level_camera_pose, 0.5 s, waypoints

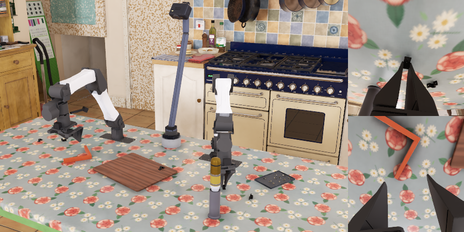R -472 720 1830, 4 100 8, 88 1 -47, 75. L 195 816 1550, 5 94 -33, 99 0 13, 11. Camera 1600, 0 32 95, 100 1 0
R382680708504600508588501453075 L549704637505594467599500513011

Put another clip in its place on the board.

R382680707504600508588501453075 L541694633502594465600500505008
